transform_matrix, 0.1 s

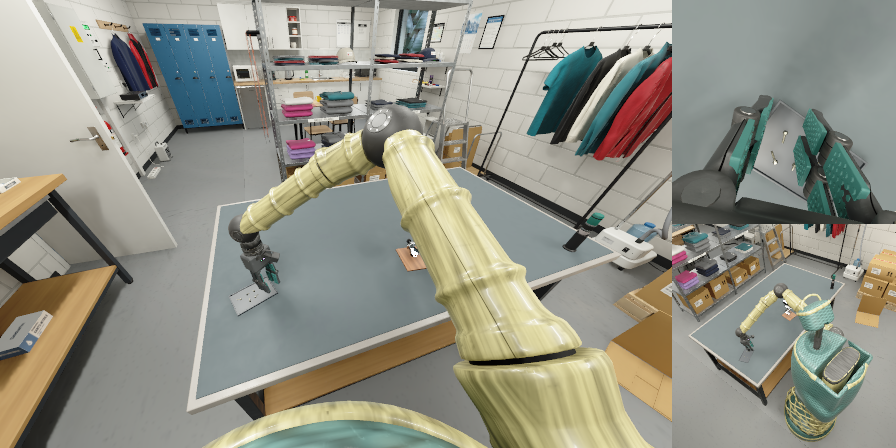R 662 145 60, -12 -14 -98, -75 66 0, 34. Base. Head -9 38. Camera 136 -13 710, 78 -12 -62, -15 -99 0
matrix: -0.652 -0.749 -0.119 0.662 -0.736 0.663 -0.136 0.145 0.181 -0.001 -0.983 0.060; gripper: 0.034
base: 0.000 0.000 0.000
head: -0.156 0.665

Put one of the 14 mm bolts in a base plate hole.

matrix: -0.654 -0.748 -0.114 0.662 -0.736 0.664 -0.131 0.146 0.174 -0.002 -0.985 0.051
base: 0.000 0.000 0.001
